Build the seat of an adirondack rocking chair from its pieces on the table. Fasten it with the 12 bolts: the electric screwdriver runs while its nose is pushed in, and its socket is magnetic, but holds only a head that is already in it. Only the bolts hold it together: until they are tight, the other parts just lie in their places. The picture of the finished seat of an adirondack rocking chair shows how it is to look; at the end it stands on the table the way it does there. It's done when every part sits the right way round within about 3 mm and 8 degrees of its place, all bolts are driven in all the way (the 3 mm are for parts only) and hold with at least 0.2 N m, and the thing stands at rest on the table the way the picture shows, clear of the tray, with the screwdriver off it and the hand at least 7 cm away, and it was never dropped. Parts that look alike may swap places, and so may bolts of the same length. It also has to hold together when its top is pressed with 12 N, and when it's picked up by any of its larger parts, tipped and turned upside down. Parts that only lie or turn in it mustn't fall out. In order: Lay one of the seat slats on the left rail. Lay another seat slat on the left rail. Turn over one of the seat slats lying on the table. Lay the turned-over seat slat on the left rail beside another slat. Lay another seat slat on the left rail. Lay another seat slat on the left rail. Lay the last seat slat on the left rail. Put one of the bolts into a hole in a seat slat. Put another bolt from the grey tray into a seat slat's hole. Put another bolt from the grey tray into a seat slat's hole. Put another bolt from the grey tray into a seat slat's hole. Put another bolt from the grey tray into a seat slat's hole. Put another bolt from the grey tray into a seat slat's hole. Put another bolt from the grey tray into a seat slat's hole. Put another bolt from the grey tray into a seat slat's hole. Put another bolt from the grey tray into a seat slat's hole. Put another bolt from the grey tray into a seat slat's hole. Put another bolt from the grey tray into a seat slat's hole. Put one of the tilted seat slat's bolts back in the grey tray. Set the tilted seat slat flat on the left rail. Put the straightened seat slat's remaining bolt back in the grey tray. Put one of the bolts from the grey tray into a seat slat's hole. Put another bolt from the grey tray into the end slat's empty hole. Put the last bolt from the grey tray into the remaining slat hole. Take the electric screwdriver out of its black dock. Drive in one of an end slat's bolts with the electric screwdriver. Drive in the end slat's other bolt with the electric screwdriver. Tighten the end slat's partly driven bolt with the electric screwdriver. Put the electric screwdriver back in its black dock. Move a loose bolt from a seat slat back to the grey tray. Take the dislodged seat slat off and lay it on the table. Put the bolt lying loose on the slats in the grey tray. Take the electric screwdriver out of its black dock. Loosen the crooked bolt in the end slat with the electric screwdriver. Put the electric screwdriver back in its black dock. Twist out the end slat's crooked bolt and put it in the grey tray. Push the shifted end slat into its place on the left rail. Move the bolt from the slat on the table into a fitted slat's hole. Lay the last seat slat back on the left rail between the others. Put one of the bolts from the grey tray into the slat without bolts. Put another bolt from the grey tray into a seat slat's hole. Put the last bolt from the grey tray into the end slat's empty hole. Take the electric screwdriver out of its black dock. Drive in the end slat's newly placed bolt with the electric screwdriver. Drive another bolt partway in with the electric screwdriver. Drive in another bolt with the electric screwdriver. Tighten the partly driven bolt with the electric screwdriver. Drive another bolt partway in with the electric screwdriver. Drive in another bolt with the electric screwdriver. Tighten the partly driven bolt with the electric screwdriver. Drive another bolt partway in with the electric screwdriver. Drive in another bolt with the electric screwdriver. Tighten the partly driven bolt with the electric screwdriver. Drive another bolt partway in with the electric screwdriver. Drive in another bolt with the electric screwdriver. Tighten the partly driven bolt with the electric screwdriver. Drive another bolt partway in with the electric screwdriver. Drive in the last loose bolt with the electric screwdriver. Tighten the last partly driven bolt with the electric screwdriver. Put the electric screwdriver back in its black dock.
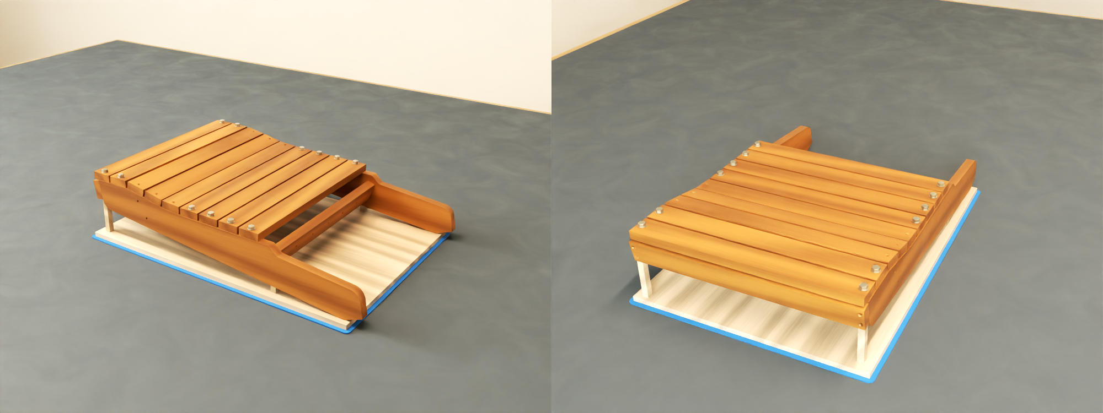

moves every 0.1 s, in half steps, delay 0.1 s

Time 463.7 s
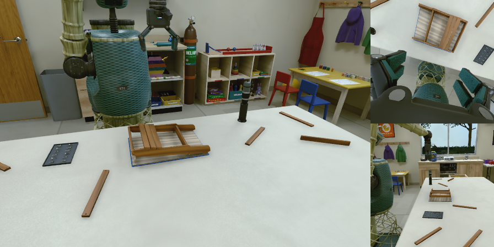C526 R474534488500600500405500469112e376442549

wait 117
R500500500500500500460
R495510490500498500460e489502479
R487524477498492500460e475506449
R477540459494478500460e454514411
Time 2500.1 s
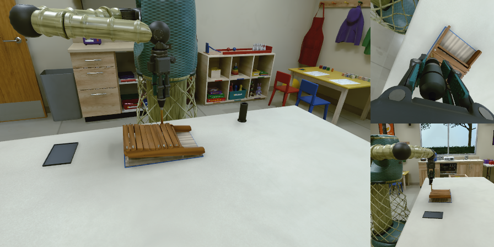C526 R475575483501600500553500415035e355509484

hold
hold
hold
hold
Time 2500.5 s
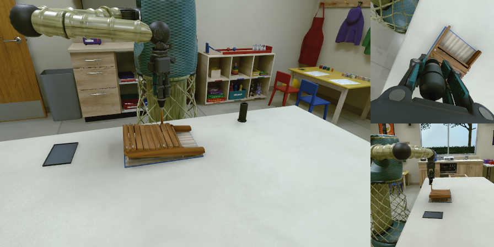C526 R475575483501600500553500415035e355509484

hold
hold
hold
hold
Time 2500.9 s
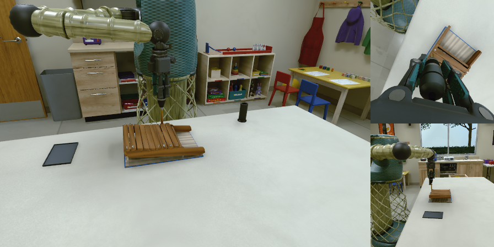C526 R475575483501600500553500416035e355509484

hold
hold
hold
hold
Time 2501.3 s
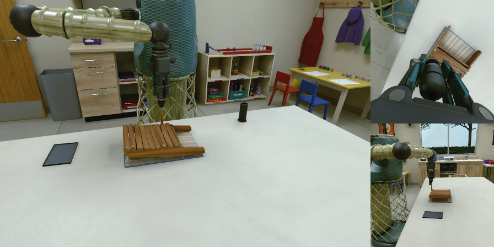C526 R475575483501600500554500416035e355509484

hold
hold
hold
R500498500500498502500
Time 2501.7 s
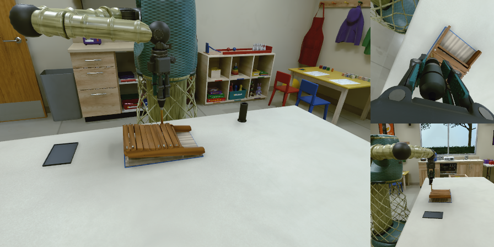C526 R475575483501600500554500416035e355509484

R500496500500496502500
R500492500500496502500
R500486502
hold
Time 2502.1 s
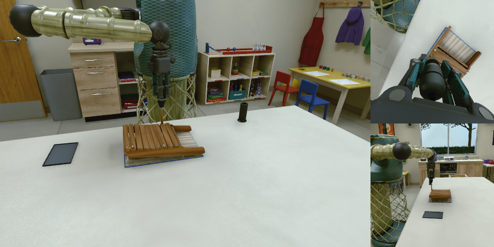C526 R475575483500600501555500417035e355509484

R502492500
hold
hold
hold
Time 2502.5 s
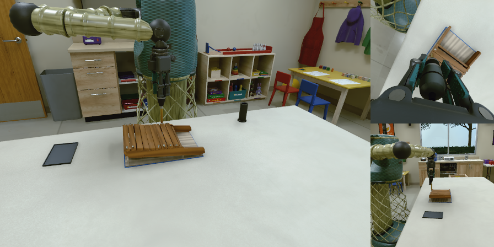C526 R475574483500600500555501417035e355508484

hold
hold
hold
hold
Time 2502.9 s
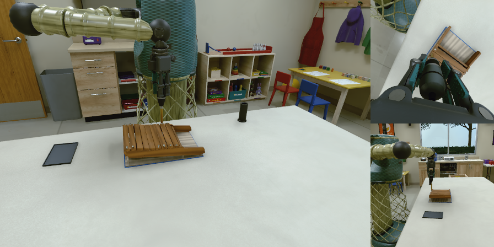C526 R475574483500600500555501417035e355508484

hold
hold
hold
hold
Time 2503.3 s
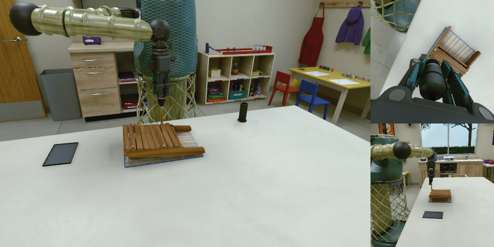C526 R475574483500600500556501417035e355508484

hold
hold
hold
hold
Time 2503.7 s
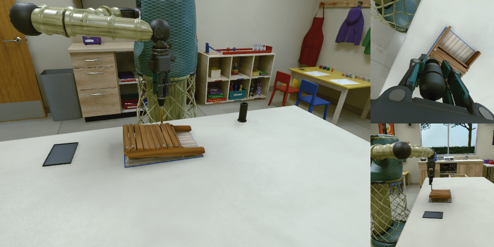C526 R475574483500600500555501417035e355508484

hold
hold
hold
hold
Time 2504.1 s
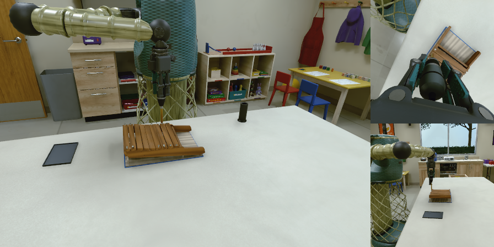C526 R475574483500600500555501417035e355508484

hold
hold
hold
hold
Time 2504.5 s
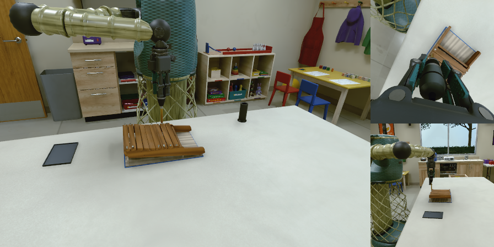C526 R475574483500600500555501417035e355508484

hold
hold
hold
hold
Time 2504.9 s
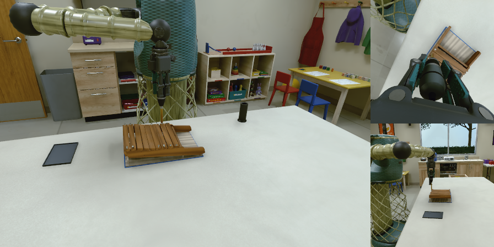C526 R475574483500600500555501417035e355508484

hold
hold
hold
hold
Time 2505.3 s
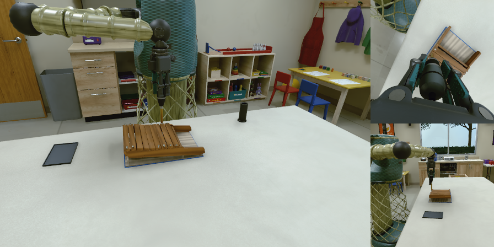C526 R475574483500600500555501417035e355508484

hold
hold
hold
hold
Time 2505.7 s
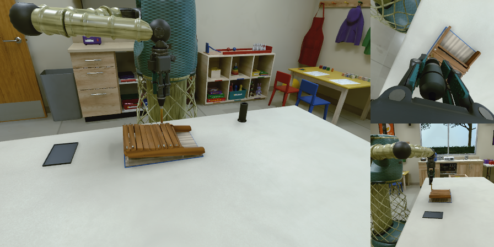C526 R475574483500600500555501417035e355508484

hold
hold
hold
R502492498500494500500
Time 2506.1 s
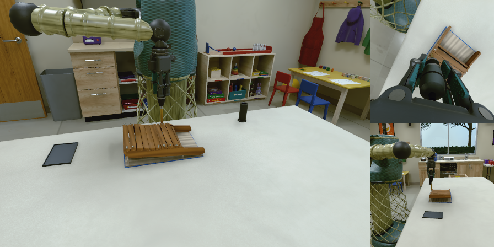C526 R475574483500600500555501417035e355508484

R503482492500480500500
R507478484500464500500
R509484479500448500500e506498498
R509492477500436500500
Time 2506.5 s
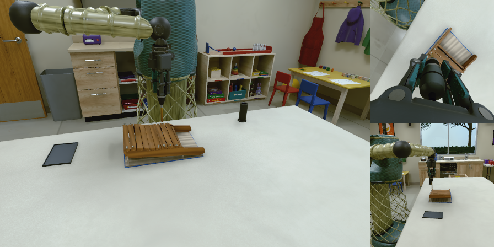C526 R476571481500600500567501426035e356506484

R509498477500432500500
R508494475498430498500
R509498479500430498500e506506496
R509498477500432500500
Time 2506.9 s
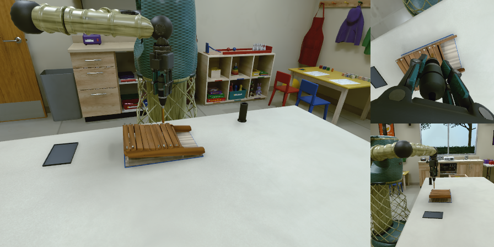C526 R478571476500600500594500467035e358506483

R509500477500432500500
R509500479500432500500
R509494479498430500500e508504496
R509496479498430500500
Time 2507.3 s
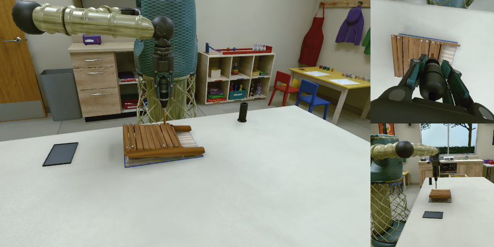C526 R479571471500600501598500518035e360506482

R509498477500432500500
R509498477500432500500
R509496477500430500500e508506498
R507496478500430500500
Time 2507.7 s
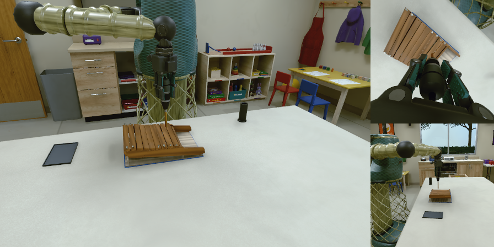C526 R481571467500600500581500559035e362506481

R507498478500432500500
R509494477500432500500
R511498479500432500500
R509498477500430500500e510506495
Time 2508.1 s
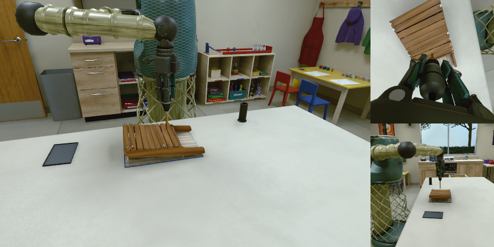C526 R482570461500600500540500591035e364507480

R507498478500430500500
R507498480500432500500
R509496479498432498500
R511496479500430500500e510506495
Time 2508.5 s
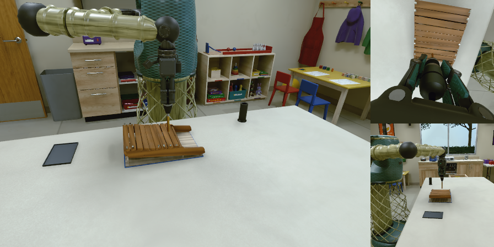C526 R484571456500600500483500599035e367507479

R509496477500430500500
R509498477500430500500
R509498479498432500500
R507496480498432500500
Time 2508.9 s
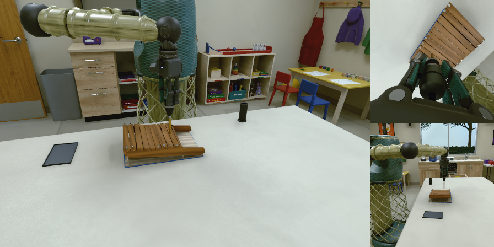C526 R486571451500600500441500581035e369508478

R507496480500430500500e510506495
R509498477500432500500
R509500477500432500500
R509500479500430500500
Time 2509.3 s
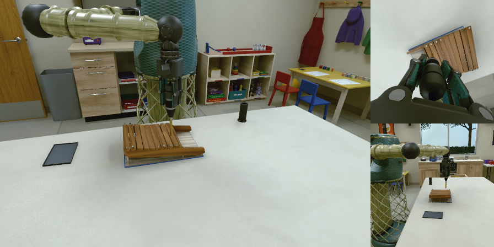C526 R487570447500600500409500541035e371508477

R509494477500432500500e514504495
R508500475498442500500
R510508475498456500500
R509510479500472500500
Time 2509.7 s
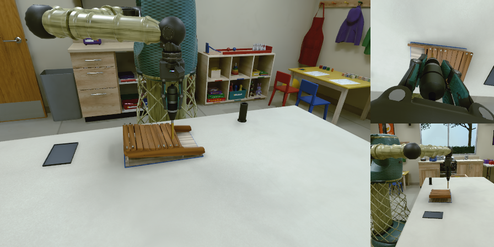C526 R489571441500600500401500487035e374509476

R505504492500488500500
hold
hold
hold
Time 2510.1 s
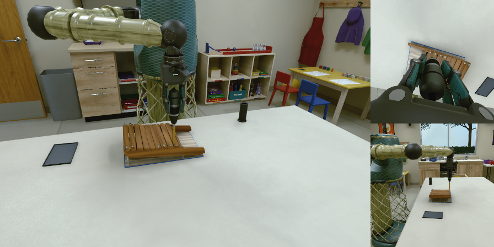C526 R491573438500600500403500474035e376510475

R500498500
hold
hold
hold
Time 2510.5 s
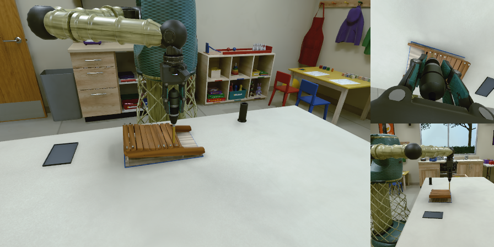C526 R491573438500600500403500474035e376510475

hold
hold
hold
hold
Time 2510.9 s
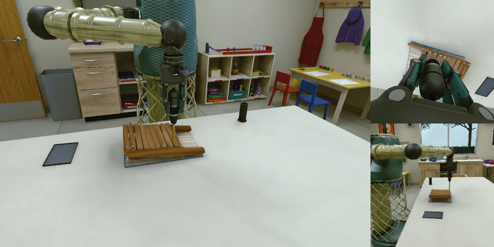C526 R491573438500600500403500474035e376510475

hold
hold
hold
hold
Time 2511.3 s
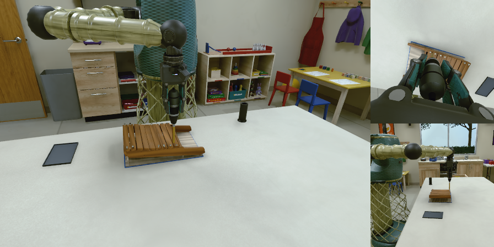C526 R491573438500600500403500474035e376510475

hold
hold
hold
hold
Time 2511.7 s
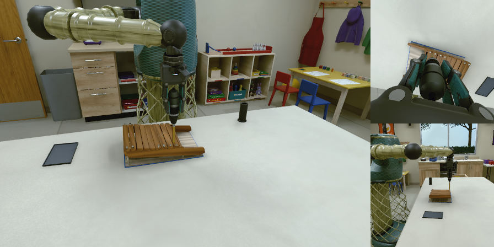C526 R491573438500600500403500474035e376510475

hold
hold
hold
hold
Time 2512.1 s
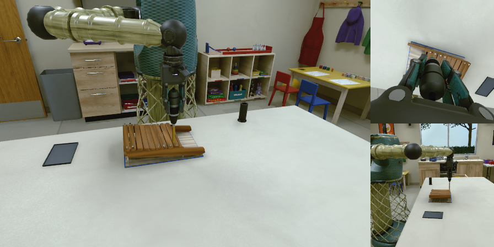C526 R491573438500600500403500474035e376510475

hold
hold
hold
hold
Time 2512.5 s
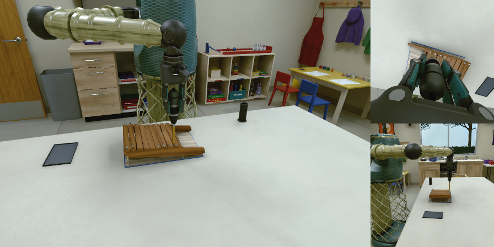C526 R491573438500600500403500474035e376510475

hold
hold
hold
hold
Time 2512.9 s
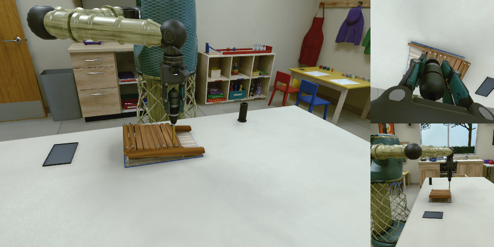C526 R491573438500600500403500474035e376510475

hold
R500496500
R494492496
R488490493
